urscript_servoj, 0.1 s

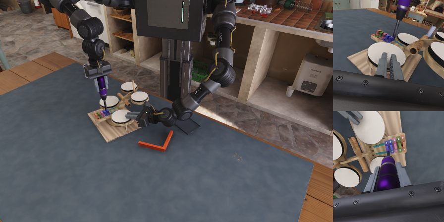R joints 106 31 -125 116 -61 1 -60, 466 -239 211, 0 0 -100, 77 -63 0, 35. L joints 59 12 -116 64 15 34 -118, 496 -98 90, -8 -97 -22, -100 8 0, 8. Torso joints 809. Camera 1305 314 823, -76 -20 -62, -26 96 0
servoj([1.8487, 0.5386, -2.1802, 2.0172, -1.0562, 0.0239, -1.0424]) # right
rq_move(174) # right
servoj([1.0285, 0.2066, -2.0302, 1.1173, 0.2600, 0.5956, -2.0530]) # left
rq_move(236) # left
set_torso([0.809])

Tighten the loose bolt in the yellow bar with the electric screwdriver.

servoj([1.8422, 0.5412, -2.1810, 2.0116, -1.0507, 0.0233, -1.0465]) # right
rq_move(197) # right
servoj([1.0294, 0.2047, -2.0324, 1.1125, 0.2553, 0.5950, -2.0517]) # left
rq_move(234) # left
